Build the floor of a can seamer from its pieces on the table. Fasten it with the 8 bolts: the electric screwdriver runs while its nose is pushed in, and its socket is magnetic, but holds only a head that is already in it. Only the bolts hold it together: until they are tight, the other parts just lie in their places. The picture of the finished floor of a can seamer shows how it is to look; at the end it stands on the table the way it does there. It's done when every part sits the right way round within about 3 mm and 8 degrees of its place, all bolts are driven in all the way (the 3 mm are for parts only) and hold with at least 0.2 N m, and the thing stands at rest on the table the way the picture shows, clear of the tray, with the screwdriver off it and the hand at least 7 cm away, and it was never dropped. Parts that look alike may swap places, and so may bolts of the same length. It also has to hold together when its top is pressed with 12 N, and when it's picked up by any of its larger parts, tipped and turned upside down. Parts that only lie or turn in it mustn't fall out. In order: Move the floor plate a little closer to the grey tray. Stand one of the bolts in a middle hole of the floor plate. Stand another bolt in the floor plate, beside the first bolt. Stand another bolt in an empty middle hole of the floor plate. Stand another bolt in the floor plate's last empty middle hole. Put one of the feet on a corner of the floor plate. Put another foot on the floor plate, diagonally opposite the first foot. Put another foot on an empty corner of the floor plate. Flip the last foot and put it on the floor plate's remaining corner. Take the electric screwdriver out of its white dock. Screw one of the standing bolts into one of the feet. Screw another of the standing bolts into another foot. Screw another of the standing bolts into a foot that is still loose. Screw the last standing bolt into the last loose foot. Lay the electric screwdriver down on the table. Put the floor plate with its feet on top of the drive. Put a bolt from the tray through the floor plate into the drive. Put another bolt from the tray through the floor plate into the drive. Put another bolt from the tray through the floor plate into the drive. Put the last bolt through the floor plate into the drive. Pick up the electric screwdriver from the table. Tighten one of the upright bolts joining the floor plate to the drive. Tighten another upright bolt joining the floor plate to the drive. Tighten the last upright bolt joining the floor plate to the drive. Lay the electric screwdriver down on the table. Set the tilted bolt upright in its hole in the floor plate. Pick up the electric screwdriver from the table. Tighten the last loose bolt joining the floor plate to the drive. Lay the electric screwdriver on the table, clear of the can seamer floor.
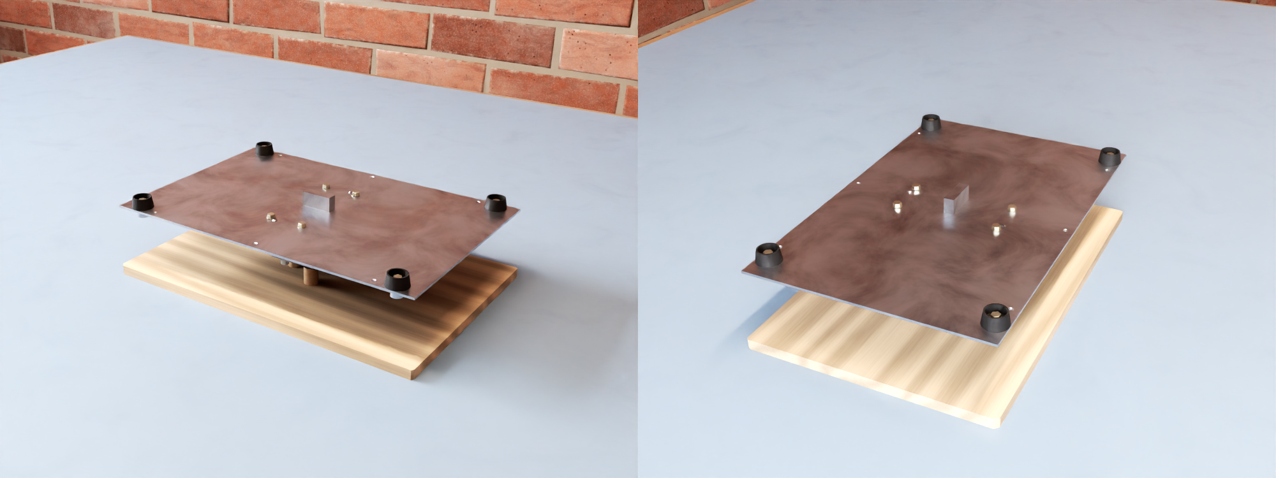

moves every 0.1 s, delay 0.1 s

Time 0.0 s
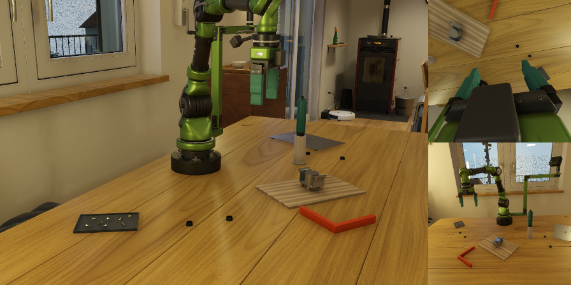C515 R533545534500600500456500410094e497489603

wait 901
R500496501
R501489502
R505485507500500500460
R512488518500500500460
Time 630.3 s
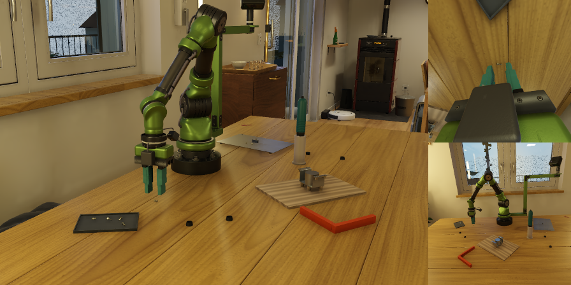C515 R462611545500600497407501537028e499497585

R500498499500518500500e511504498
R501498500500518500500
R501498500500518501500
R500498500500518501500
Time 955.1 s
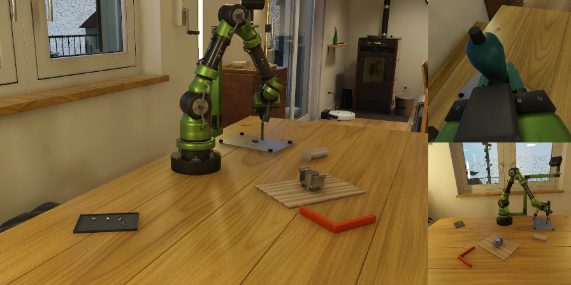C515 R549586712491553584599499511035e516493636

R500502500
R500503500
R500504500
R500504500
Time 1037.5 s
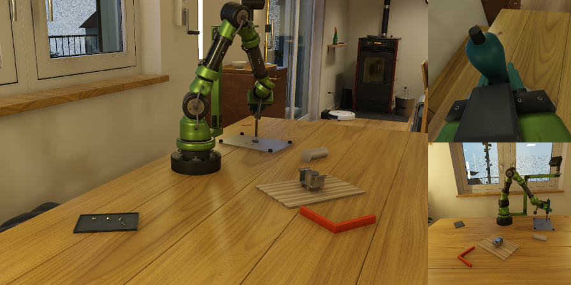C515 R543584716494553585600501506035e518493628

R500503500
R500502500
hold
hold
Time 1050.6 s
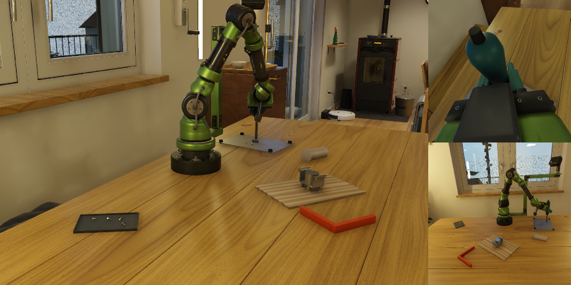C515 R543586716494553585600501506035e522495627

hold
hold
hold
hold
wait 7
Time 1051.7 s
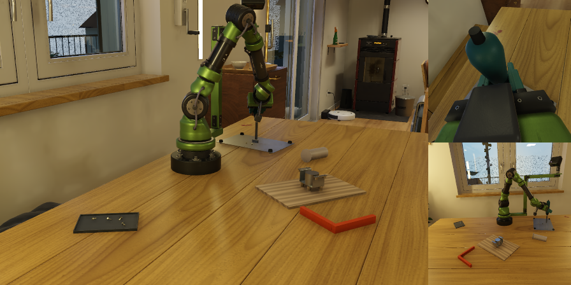C515 R543586716494553585600501506035e522495627

hold
hold
hold
hold
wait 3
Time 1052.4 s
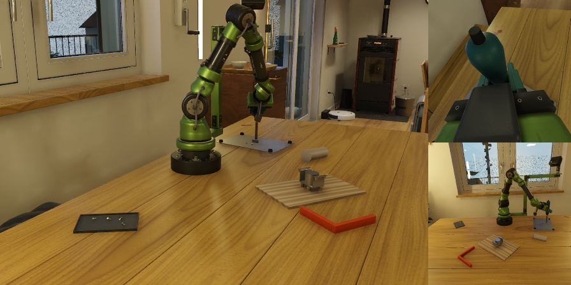C515 R543586716494553585600501506035e522495627

hold
hold
hold
hold
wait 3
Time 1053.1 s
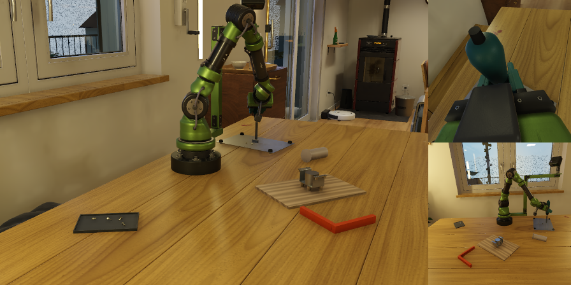C515 R543586716494553585600501506035e522495627

hold
hold
hold
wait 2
R500498500
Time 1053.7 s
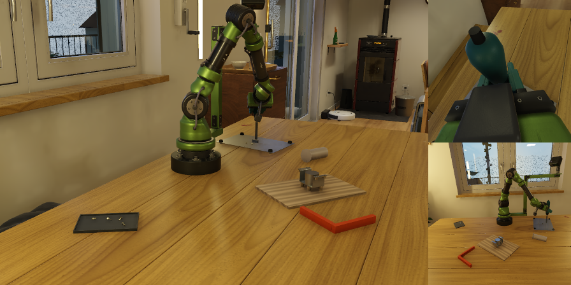C515 R543586716494553585600501506035e522495627

R500497500
R500495500
R500493500
R498490502
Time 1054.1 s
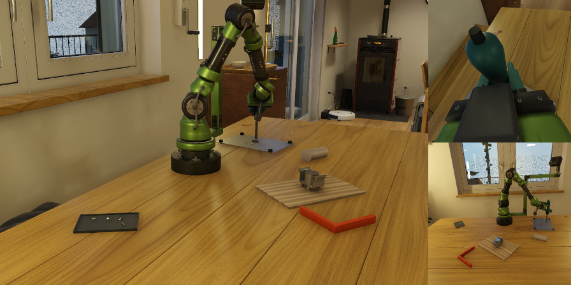C515 R543585716494553585600501506035e521494627

R496488505
R494488512
R490490519
R487493525
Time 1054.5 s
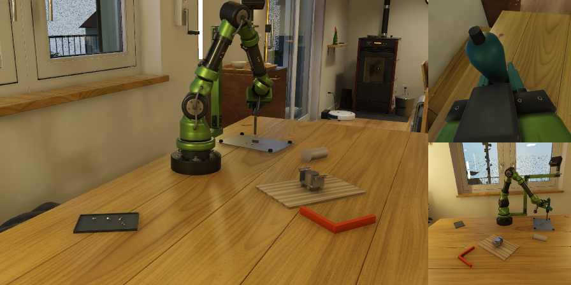C515 R542581719494553585600501506035e517492627

R485497528
R485498527
R485498524
R487500519
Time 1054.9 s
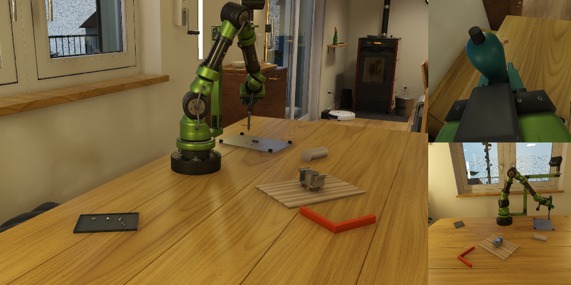C515 R536579731494553585600501506035e518493632

R490501515
R493503511
R495504508
R497502504
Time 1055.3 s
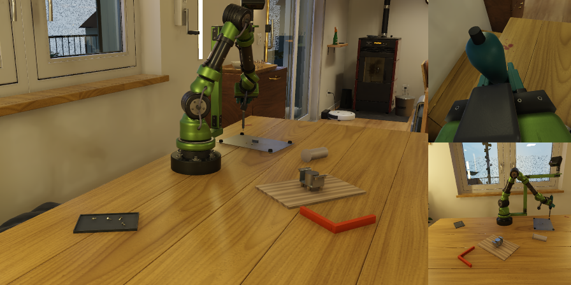C515 R531580738494553585600501506035e519495636

hold
R500500499
hold
hold
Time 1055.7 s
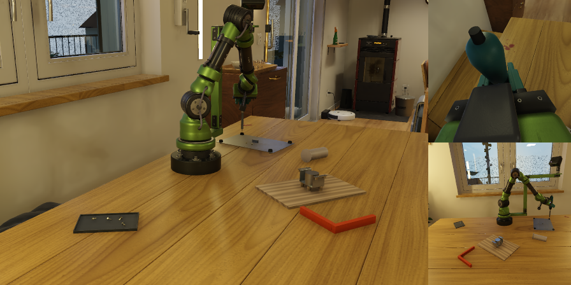C515 R530581739494553585600501506035e520495637

hold
hold
hold
hold
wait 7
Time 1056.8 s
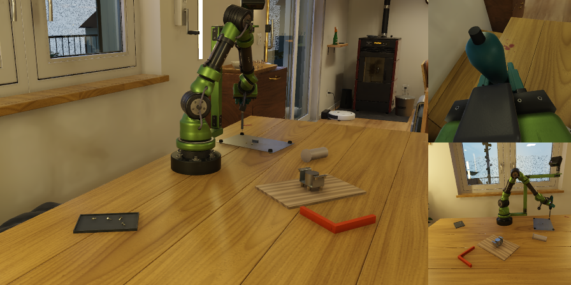C515 R530581739494553585600501506035e520495637

hold
hold
hold
hold
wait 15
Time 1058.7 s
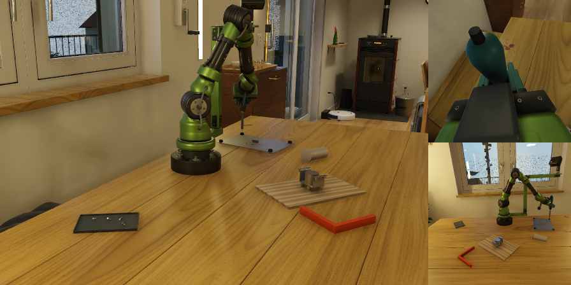C515 R530581739494553585600501506035e520495637

hold
hold
hold
hold
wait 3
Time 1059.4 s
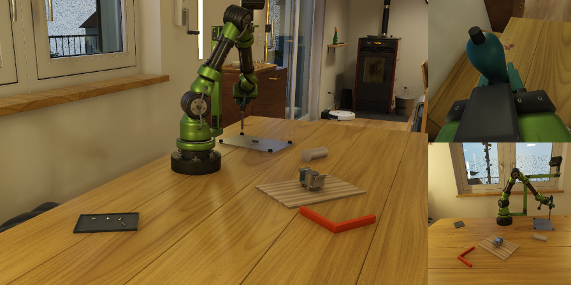C515 R530581739494553585600501506035e520495637

hold
hold
hold
hold
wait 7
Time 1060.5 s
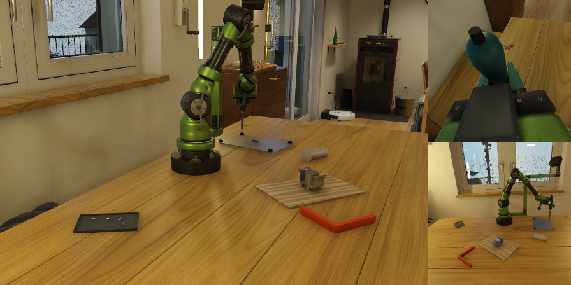C515 R530581739494553585600501506035e520495637

hold
hold
hold
hold
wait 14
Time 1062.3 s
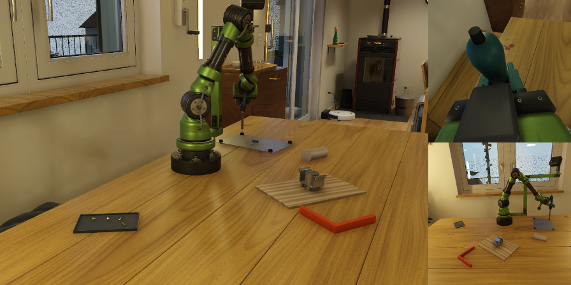C515 R530581739494553585600501506035e520495637

hold
hold
hold
hold
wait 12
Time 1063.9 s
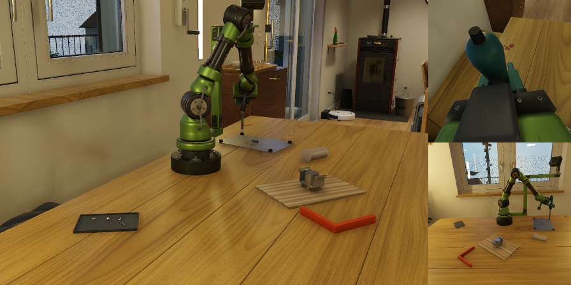C515 R530581739494553585600501506035e520495637

hold
hold
hold
hold
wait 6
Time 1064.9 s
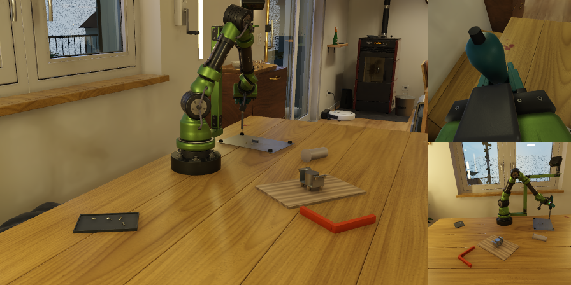C515 R530581739494553585600501506035e520495637

hold
hold
hold
hold
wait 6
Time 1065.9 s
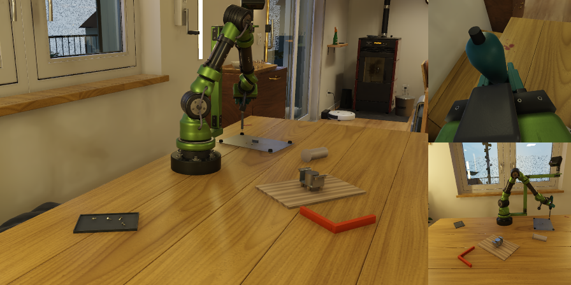C515 R530581739494553585600501506035e520495637

hold
hold
hold
hold
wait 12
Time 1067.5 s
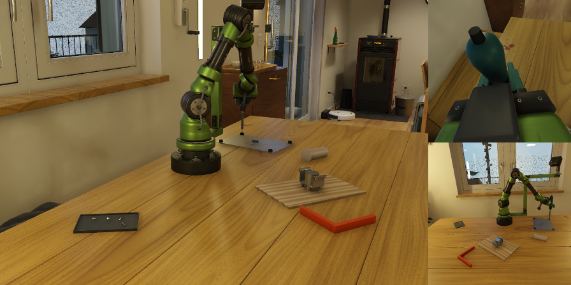C515 R530581739494553585600501506035e520495637

hold
hold
hold
hold
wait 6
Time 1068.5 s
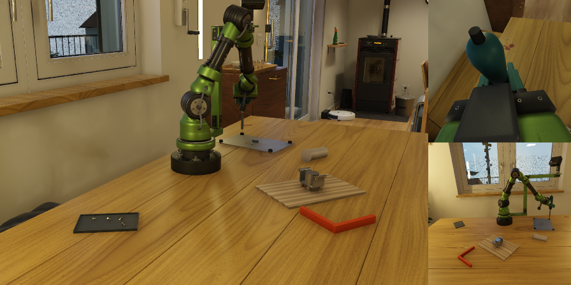C515 R530581739494553585600501506035e520495637

hold
hold
hold
hold
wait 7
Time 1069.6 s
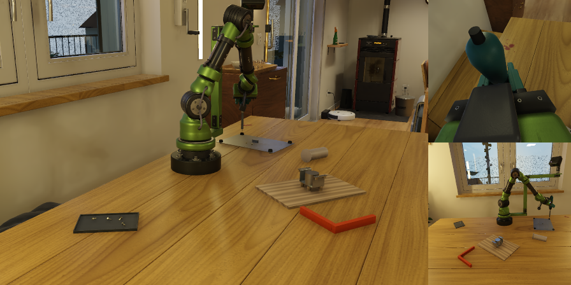C515 R530581739494553585600501506035e520495637

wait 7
R500500500
R500502500
R500504500
R500504500
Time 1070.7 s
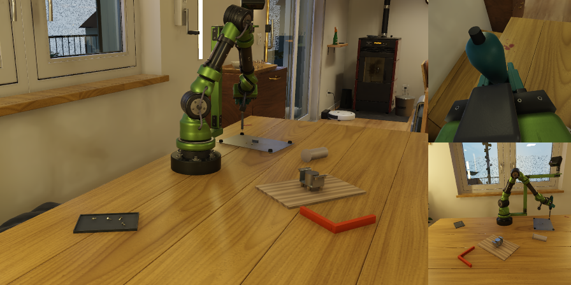C515 R530581739494553585600501506035e520495637

R499504500
R499503500
R500502500
R501502499
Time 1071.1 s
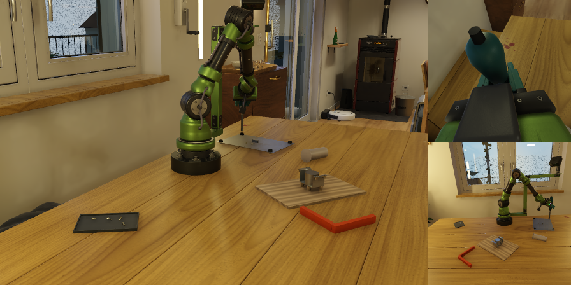C515 R530583739494553585600501506035e521496638

R500502500
R500502500
R500502500
R500502500
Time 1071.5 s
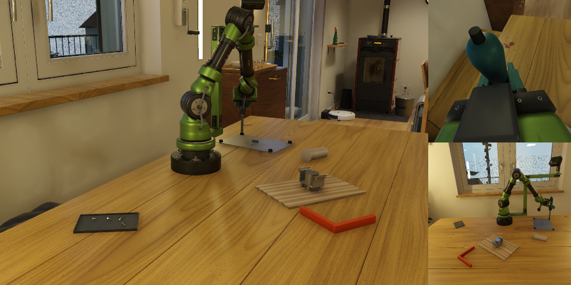C515 R530584739494553585600501506035e522496639

hold
R500501500
hold
R500501500
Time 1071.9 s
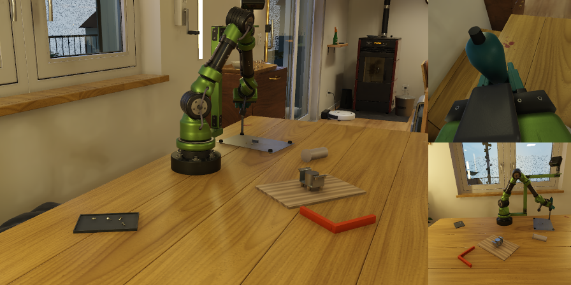C515 R530585739494553585600501506035e522497639

hold
R499501500
hold
R499501499
R500501499
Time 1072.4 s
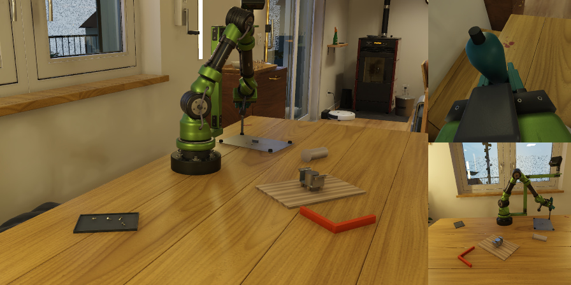C515 R530585739494553585600500506035e522497640

R501501499
R501501500
hold
hold
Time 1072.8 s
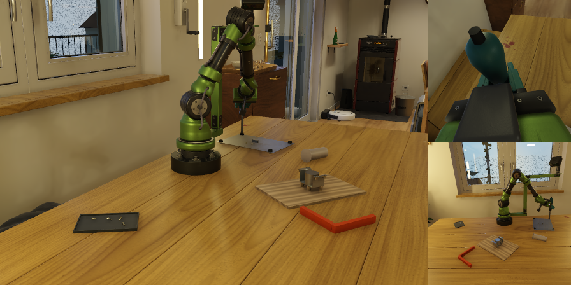C515 R530585739494553585600501507035e522497639

hold
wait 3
Re523510487
hold
hold
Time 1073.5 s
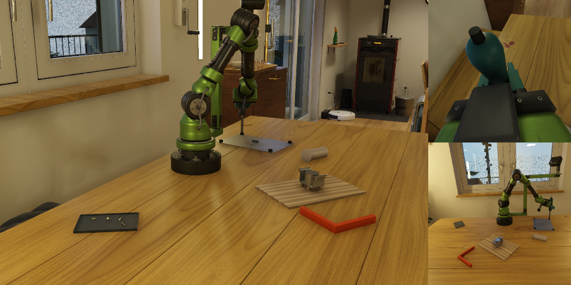C515 R530585739494553585600501506035e526498637

hold
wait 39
R500501500
R500502500
R500503500
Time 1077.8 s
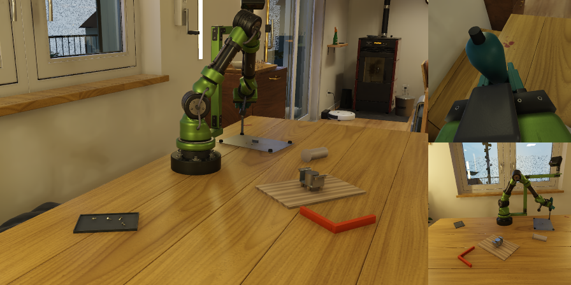C515 R530585739494553585600501506035e528499636

R499504500
R499504500
hold
R500503500
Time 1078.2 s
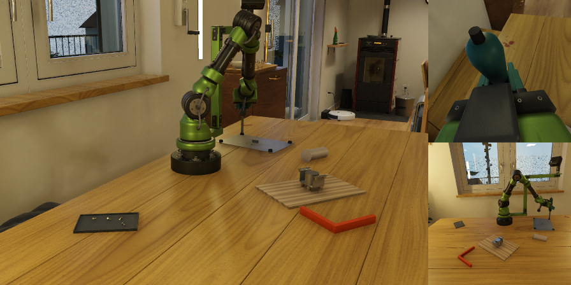C515 R530586739494553585600500506035e527499636

hold
R500503500
hold
R500503500
